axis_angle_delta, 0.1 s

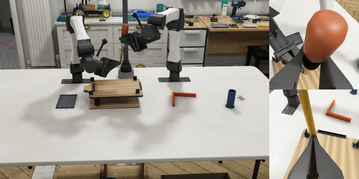R 289 -44 211, -26 89 -38, 92 35 20, 2. L 253 -23 332, -31 -85 -43, -85 45 -27, 29. Camera 1876 -40 835, -90 5 -44, 5 100 0

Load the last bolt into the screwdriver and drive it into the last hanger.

right position: 0.0 0.0 0.0; rotation: 0.83 0.53 0.16 0.1; gripper: 0.0
left gripper: 1.9
